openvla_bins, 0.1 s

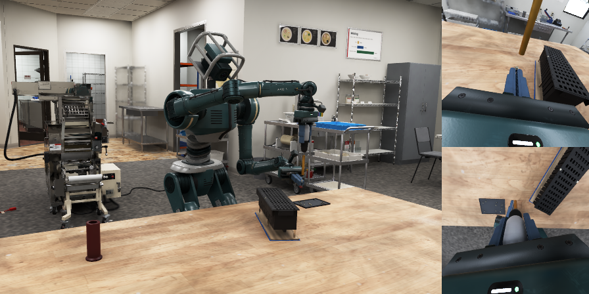R 346 -30 1627, -3 99 13, -71 7 -70, 35. L 338 150 1672, 24 34 -91, -97 1 -25, 2. Base. Camera 502, 2 -99 -14

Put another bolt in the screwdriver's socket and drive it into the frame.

128 131 129 128 128 128 0 128 128 128 128 128 128 10 128 128 128
